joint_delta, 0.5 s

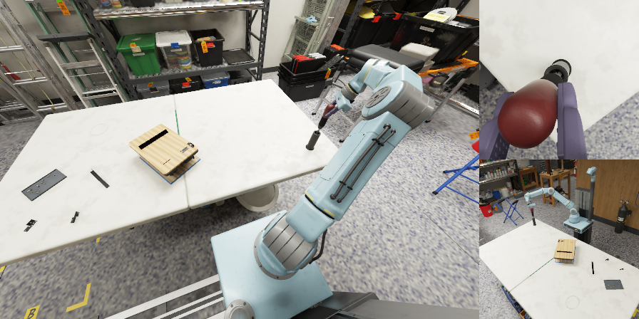R joints 69 48 30 62 -24 98 45, 477 -442 241, 26 39 -88, 85 -52 2, 34. Torso joints 456. Base. Camera 11 158 677, 59 -21 -78, -34 -94 0

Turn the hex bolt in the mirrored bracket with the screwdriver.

R473480482374431685441492
